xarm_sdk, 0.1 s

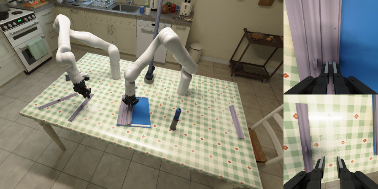R 496 -367 904, 0 20 -98, 3 98 20, 26. L 409 -47 816, 0 0 -100, -24 97 0, 7. Camera 1116 223 1705, -68 -18 -71, -29 96 4
right.set_servo_cartesian([495.7, -367.3, 903.7, 168.4, -0.3, 178.4])
right.set_gripper_position(260)
left.set_servo_cartesian([408.8, -47.0, 815.9, -180.0, 0.0, -166.2])
left.set_gripper_position(67)

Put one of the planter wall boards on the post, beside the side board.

right.set_servo_cartesian([502.0, -414.3, 888.9, 176.5, -0.2, 177.9])
right.set_gripper_position(263)
left.set_servo_cartesian([408.8, -46.9, 809.9, -179.9, 0.1, -166.2])
left.set_gripper_position(0)
